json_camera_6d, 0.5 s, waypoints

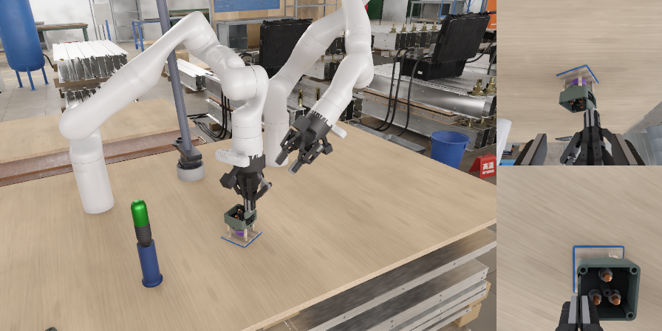R 4 95 944, 4 90 43, -81 -23 54, 2. L 108 -9 985, -60 80 2, 45 37 -81, 60. Camera 605, -3 -90 -43
{"right": {"position": [0.004, 0.095, 0.944], "rotation": [-0.585, 0.369, -0.722, -0.810, -0.226, 0.541], "gripper": 0.002}, "left": {"position": [0.108, -0.009, 0.985], "rotation": [0.657, 0.480, 0.581, 0.452, 0.366, -0.814], "gripper": 0.060}}

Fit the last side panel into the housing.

{"right": {"position": [0.004, 0.098, 0.944], "rotation": [-0.585, 0.369, -0.722, -0.810, -0.225, 0.542], "gripper": 0.000}, "left": {"position": [0.108, -0.009, 0.986], "rotation": [0.658, 0.480, 0.581, 0.452, 0.366, -0.814], "gripper": 0.060}}
